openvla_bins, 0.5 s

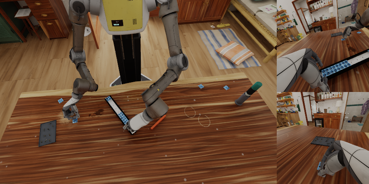R -412 174 919, 18 91 37, -97 23 -10, 0, tips 19 44 117, 21 57 117, 7 47 75, -11 43 67. L -39 185 837, -20 32 92, 79 -51 35, 24, tips 15 -23 122, 17 -79 124, 7 -47 80, -11 -44 71. Base. Camera 869, -2 -56 -83

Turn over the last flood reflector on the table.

128 133 133 128 128 128 4 127 119 133 126 137 135 128 128 130 128 128 133 128 128 128 128 128 128 58 128 128 128 128 128 128 128 128 128 128 128 128 128 128 128
